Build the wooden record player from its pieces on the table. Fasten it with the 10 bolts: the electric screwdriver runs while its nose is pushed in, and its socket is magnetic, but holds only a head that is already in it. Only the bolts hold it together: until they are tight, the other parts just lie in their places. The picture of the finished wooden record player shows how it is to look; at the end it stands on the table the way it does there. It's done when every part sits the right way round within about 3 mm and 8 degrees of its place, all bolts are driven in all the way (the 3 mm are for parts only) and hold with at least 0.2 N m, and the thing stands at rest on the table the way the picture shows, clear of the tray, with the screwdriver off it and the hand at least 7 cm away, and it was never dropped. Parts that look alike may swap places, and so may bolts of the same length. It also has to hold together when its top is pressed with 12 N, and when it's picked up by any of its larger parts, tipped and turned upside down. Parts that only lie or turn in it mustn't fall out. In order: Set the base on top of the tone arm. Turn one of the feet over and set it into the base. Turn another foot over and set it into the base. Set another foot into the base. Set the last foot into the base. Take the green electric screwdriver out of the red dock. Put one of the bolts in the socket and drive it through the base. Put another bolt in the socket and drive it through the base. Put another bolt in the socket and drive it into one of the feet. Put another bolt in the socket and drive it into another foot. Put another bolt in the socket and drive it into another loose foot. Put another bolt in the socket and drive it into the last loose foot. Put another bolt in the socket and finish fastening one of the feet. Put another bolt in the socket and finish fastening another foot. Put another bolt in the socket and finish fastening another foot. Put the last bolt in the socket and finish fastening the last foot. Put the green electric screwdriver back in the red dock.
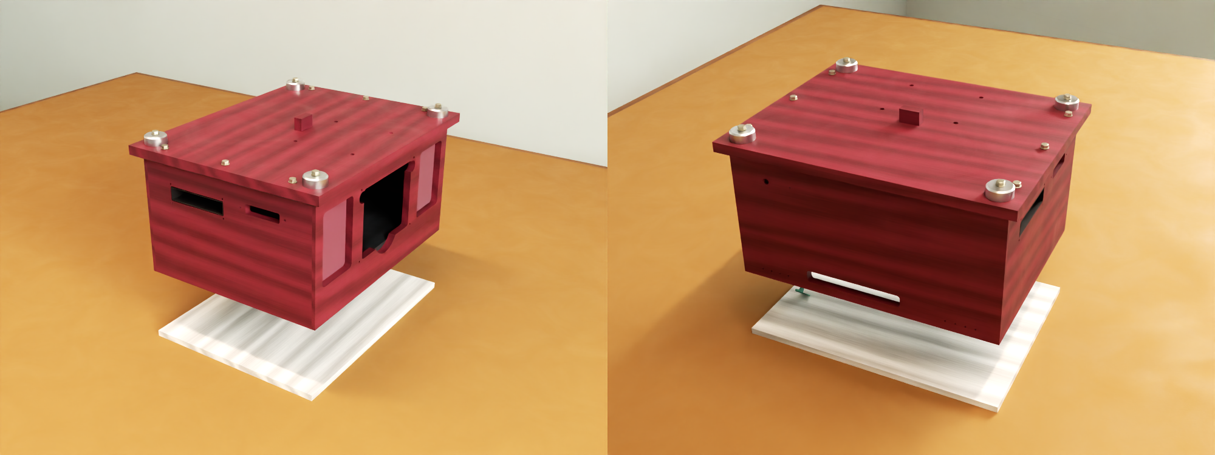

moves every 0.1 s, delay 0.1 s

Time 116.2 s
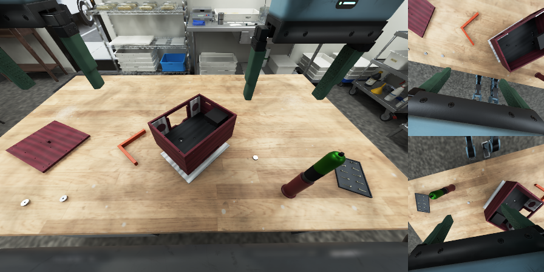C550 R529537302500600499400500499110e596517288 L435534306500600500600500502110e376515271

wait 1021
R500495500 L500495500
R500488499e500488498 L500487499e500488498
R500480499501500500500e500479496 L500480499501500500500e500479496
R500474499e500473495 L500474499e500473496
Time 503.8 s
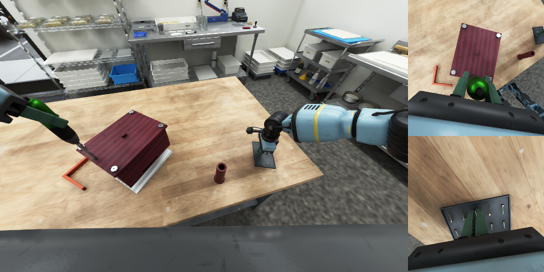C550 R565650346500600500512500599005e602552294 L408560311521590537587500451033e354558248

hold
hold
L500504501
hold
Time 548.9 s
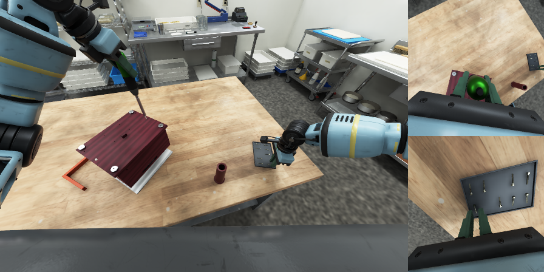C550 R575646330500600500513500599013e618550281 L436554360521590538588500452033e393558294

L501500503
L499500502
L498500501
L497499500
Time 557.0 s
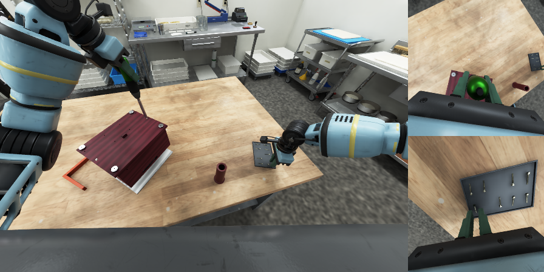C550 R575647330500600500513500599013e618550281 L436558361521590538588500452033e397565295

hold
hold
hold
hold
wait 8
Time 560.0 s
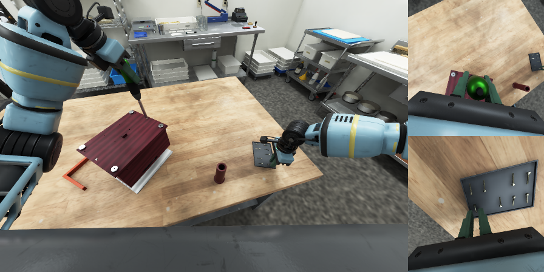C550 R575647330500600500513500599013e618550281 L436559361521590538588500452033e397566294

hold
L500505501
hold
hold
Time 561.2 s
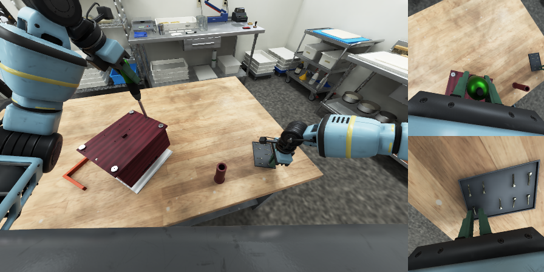C550 R575649331500600500513500599013e617551282 L436560361521590538588500452033e397566294

R500502501 L500505501
hold
hold
hold
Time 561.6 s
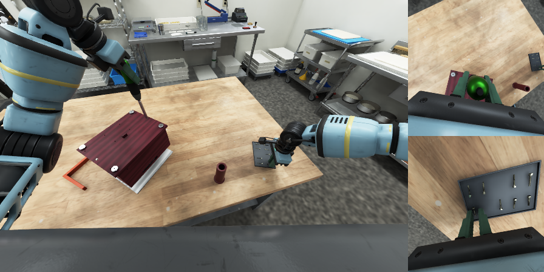C550 R575649331500600499513501599013e617551283 L436560361521590538588500452033e397566294

R500501501 L500505501
hold
R500500502
hold
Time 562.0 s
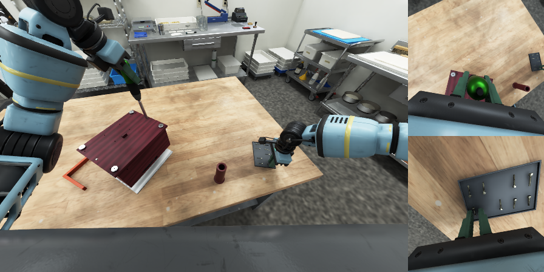C550 R575649331500600499513501599013e617551283 L436560361521590538588500452033e397566294

R501501503
hold
hold
R500501501
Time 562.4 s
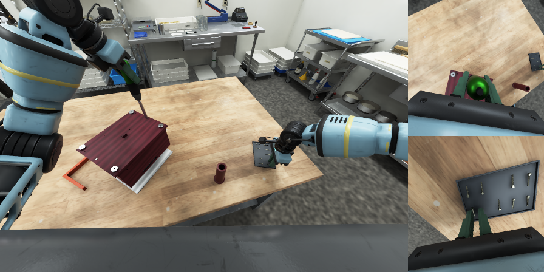C550 R575649331500600500513501599013e617552283 L436560361521590538588500452033e397566294

L500505501
R499502501
hold
R500501500
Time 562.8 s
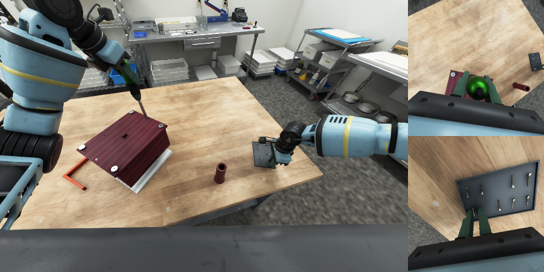C550 R575650332500600500513500599013e616552283 L436560361521590538588500452033e397566294

hold
hold
Re513543479 L500505500
hold
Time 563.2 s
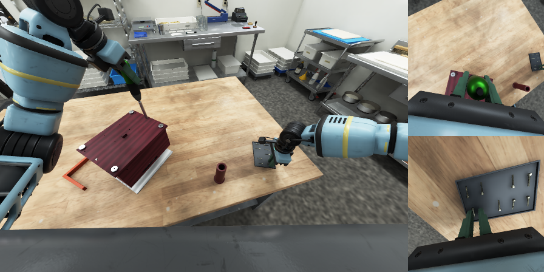C550 R575650332500600500513500599013e616552283 L436560361521590538588500452033e397566294

R505501500
R503501501500501500495
R499500501
hold
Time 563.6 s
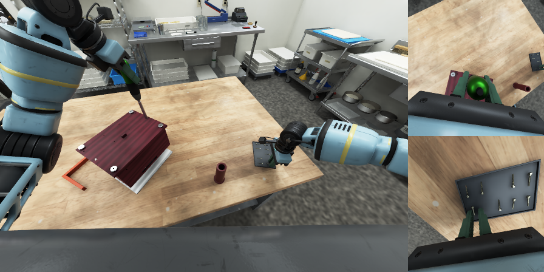C550 R575649331500600500514500599006e619562278 L436560360521590539588501452033e397566294

hold
hold
R499500500 L500505501
R498499500
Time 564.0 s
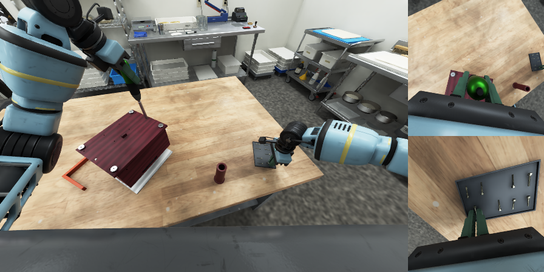C550 R575649331500600499514501599005e620562277 L436560360521590538588500452033e397566294

R497499501
R497499501
R498500500 L500505500
R498501500
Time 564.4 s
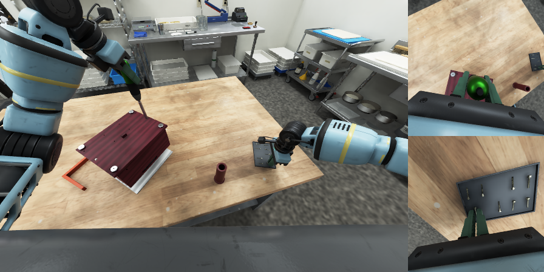C550 R574649331500600499514501599005e619562278 L436560361521590538588500452033e397566294

hold
R500502501 L500505501
hold
hold
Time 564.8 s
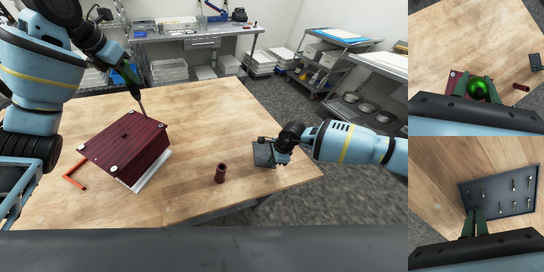C550 R574649331500600499514501599005e619562278 L436560361521590538588500453033e397567294

R499500500500500500495
hold
hold
hold
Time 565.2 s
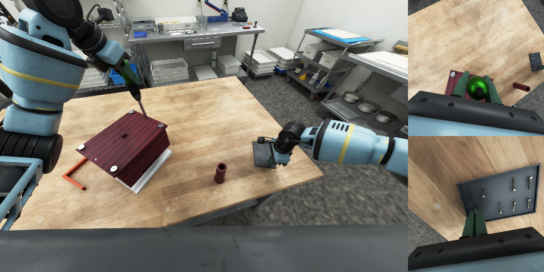C550 R573649331500600499514501599002e619562278 L436560361521590538588500452033e397566294

hold
hold
hold
hold
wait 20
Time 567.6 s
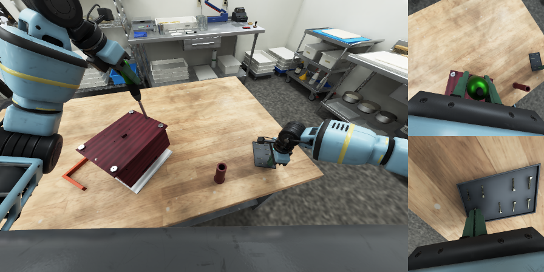C550 R573649331500600499514501599002e619562278 L436560361521590538588500452033e397566294

hold
hold
hold
hold
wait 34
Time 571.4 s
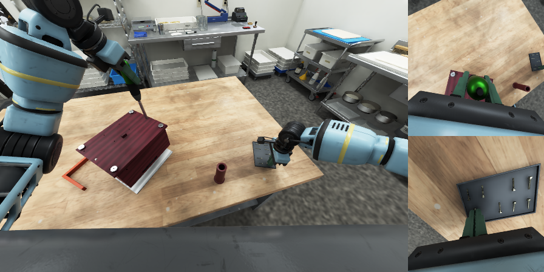C550 R573649331500600499514501599002e619562278 L436560361521590538588500452033e397566294

hold
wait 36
R499497501 L500501501
R498491501 L500496500
R494480501501499500500 L500492500e496489500
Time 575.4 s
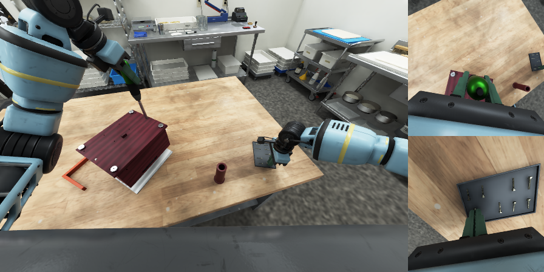C550 R573649331500600499514501599002e619562278 L436560361521590538588500452033e397566294

R491470500 L500488500e492483499
R485463500500498500500 L500480499e493476501
R479463499499497500500 L503478498499501500500e495475502
R469465500499495505500 L510481495e496477502
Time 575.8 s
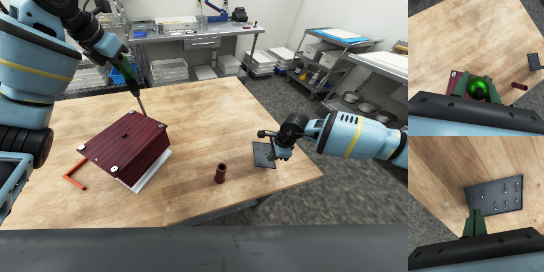C550 R569638332500600501512500599002e620558278 L437556361521590538588500452033e395560294

R461468500498495512500 L519487490500500500500e496481500
R456469500497495518500 L524491486e496483499
R455469500496495522500 L525492485e496483499
R454472500496495523500 L525494485e497482500
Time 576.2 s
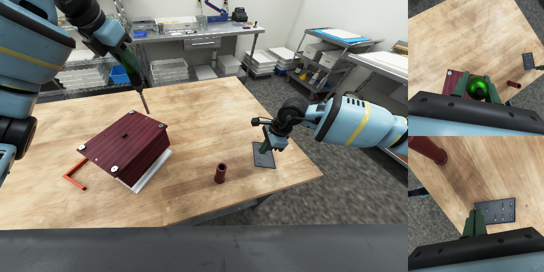C551 R553623332484599498504503600002e618554281 L444550357521591537587500451033e393552295

R452475500497496523500 L525493485e498480500
R451477500498496523500 L525492485e500478499
R452479500499496523500 L526491485e502476500
R452480500499496523500 L527492485e504477500
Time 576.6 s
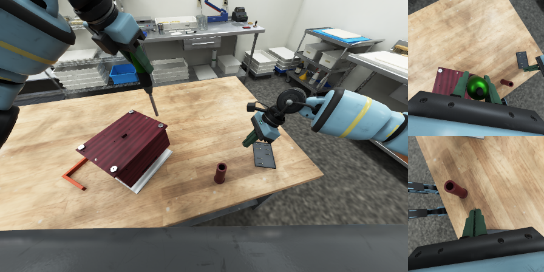C551 R533611332453588491495508600002e615556284 L455547350521591537587500452033e392543294

R452483500498497523500 L526496485
R449480501499497524500 L525492486e511488504
R447485496499497524500 L524497486e509485503
R448482496500497526500 L525495485
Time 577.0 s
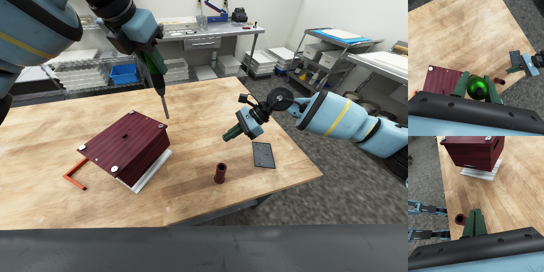C550 R511602332426566486487507599002e608564287 L466544344521591537587500451033e396536296

R450480497500497527500 L527495483e514488504
R456483497499498528500 L526497485
R462487496497500527500 L523500488
R472492497497501522500 L518502491
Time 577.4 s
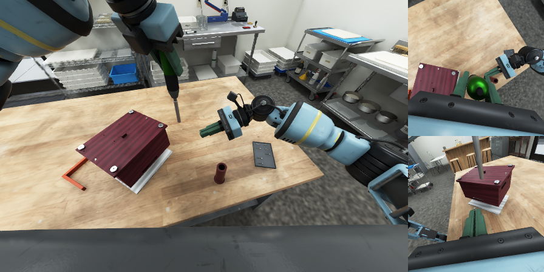C550 R490594330407532482481501598002e598578289 L477542337521590537587500451033e401530297

R482494498498500515500 L515501492
R491497498499500508500 L510501494
L505501496
hold
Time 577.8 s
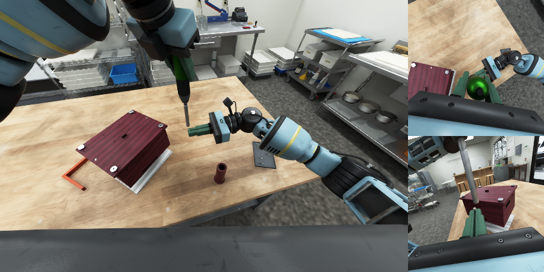C551 R481591329402509482482500598002e591589286 L484543334521591537587500451033e406529299

hold
hold
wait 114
L499501498
L498503496
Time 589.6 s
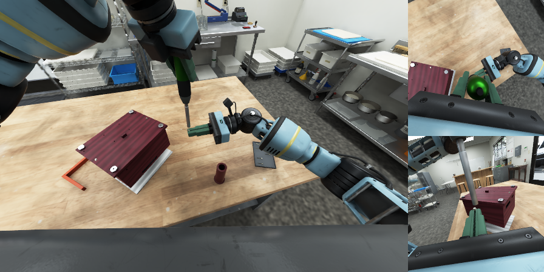C551 R481591329402508482482500598002e591589286 L484544334521591537587500451033e406530299

L498505495501500500500
L499505497
L499504499
L499502501
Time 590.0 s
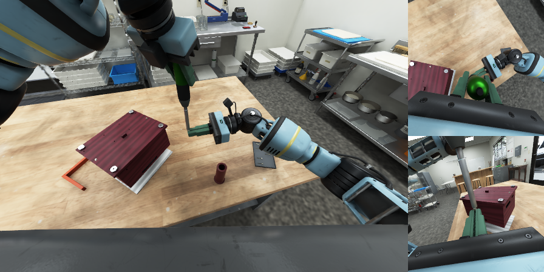C551 R481591329402508482482500598002e591589286 L484546332521590538587500451033e404531298

L499501500
L499500498
L500500497
L501500498500499500500
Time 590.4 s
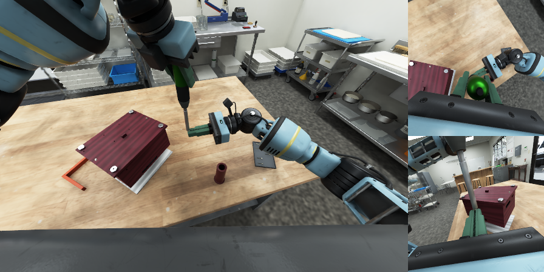C551 R481591329402509482482500598002e591589286 L483546332521590538587500451033e404532298

L501500499500495500500
L501500500499490500500
L500500501499486500500
L499500502500482500500
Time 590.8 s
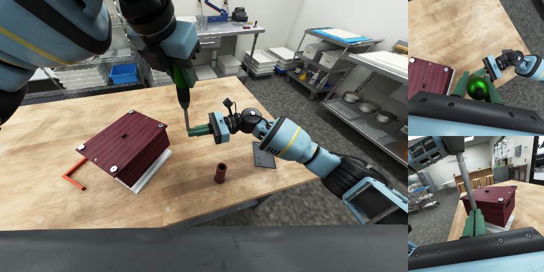C551 R481591329402509482482500598002e591589286 L483546332518590539591500458033e405531298

L498499502500481500500
L497499501500481500500
L496499500500481500500
L497500499500481500500
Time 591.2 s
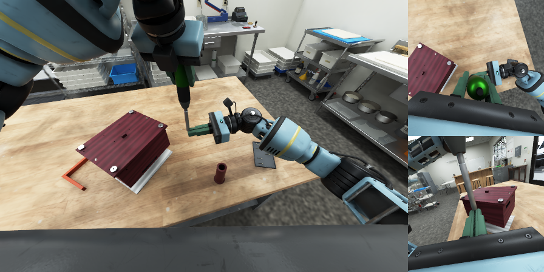C551 R481591329402508482482500598001e591589286 L483547333506590542599500484033e409528299

L498500498500480500500
L499500498500480500500
L499500499500481500500
L499501499500481500500
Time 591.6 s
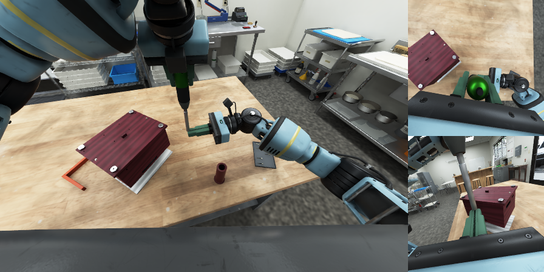C551 R481591329402509482482500598002e591589286 L481547332494590543599500514033e414526300

L499501500500481500500
L498501500500481500500
L498500499500481500500
L498500499500481500500
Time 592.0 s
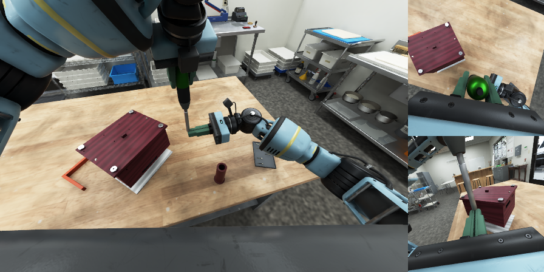C551 R481591329402509482482500598001e591589286 L481547332482590539591500542033e419524300

L498500498500481500500
L498501498500482500500
L499501499500489500500
hold
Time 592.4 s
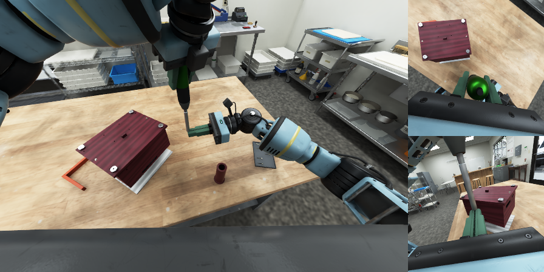C551 R481591329402509482482500598001e591589286 L480547332472590533575500566033e422517299

hold
hold
Le498496498
hold
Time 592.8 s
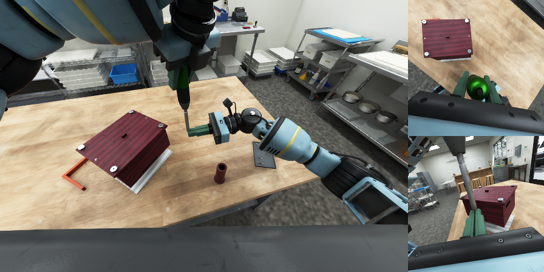C551 R481591329402509482482500598001e591589286 L480547332470590532573500568033e423516299

hold
hold
hold
hold
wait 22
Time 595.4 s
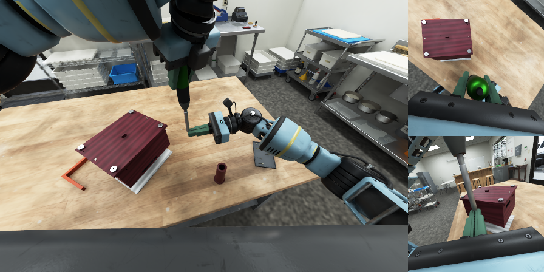C551 R481591329402509482482500598001e591589286 L480547332471590532573500568033e423515298

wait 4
R500499500500500501514
R500499500500500501512
R500498501 Le499495498
Le498491496
R501498500500500499500 L500499500
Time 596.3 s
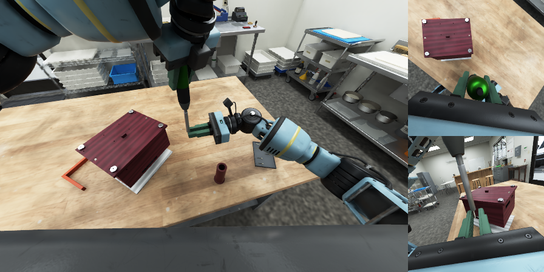C551 R481591329402508482482500598013e591589286 L480547332471591531573501568033e422515298

R506502501501500495500 L500498500e499492496
R514502504502500490500 L500494500
R525509506502500482500 L497495499e497489495
R536513509502501475500 L495496498500501500500e494489494
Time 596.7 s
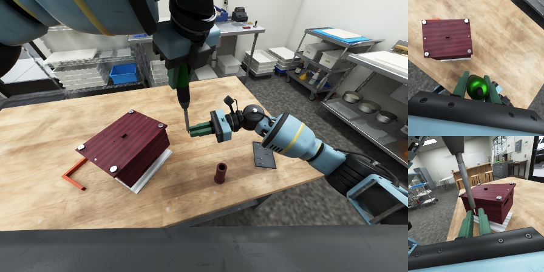C551 R484591330403516482482500598013e594585287 L480546332471590532573500568033e422511296

R546514512501502471500 L493497501500505500500e489488492
R551519513500502470500 L491501504500510500500e485490492
R554515517501503471500 L488497509501519500500e477486488
R555519518501503472500 L483500513500526500500e468496489
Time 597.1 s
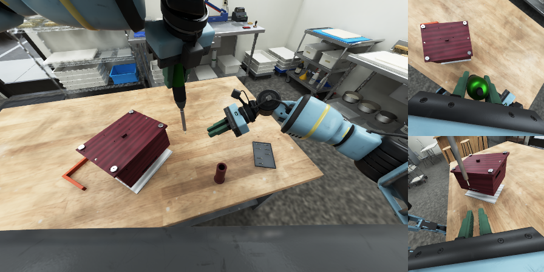C551 R502598335417553485485505599013e603569290 L477546332473590534578500562033e418507294

R554520517501504474500 L481503515499530500500
R553521517501504475500e505479501 L481503515499531500500
R551521519502504475500 L482500515500531500500
R550525520502504475500 L482501514500532500500
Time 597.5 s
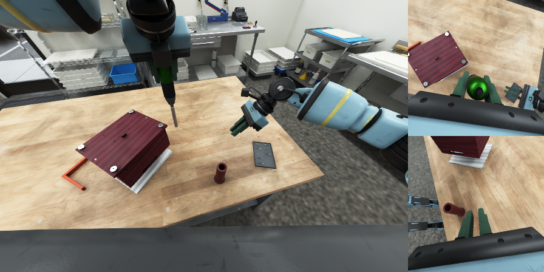C551 R526606342443581490493508599013e607558289 L469547338489590541597500524033e403509290

R549528519502504475500 L481503513500532500500e468518491
R548527518503504475500 L481502512500531500500
R547528517504504475500 L482501512500531500500
R544530516504505476500 L483501511500529500500
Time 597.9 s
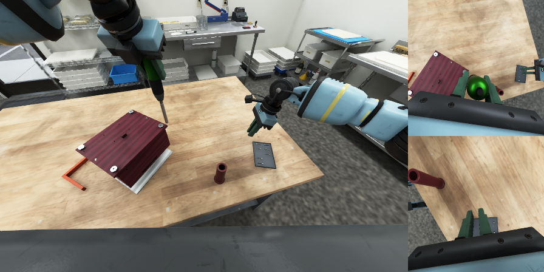C551 R547617351476597495502505600013e606553291 L461548344510590541597500477033e390516286

R536535513503505484500 L485503510500517500500
R528538510501505494500e495512501 L488503508
R522540506500504499500 L494501504500501500500
R516537504
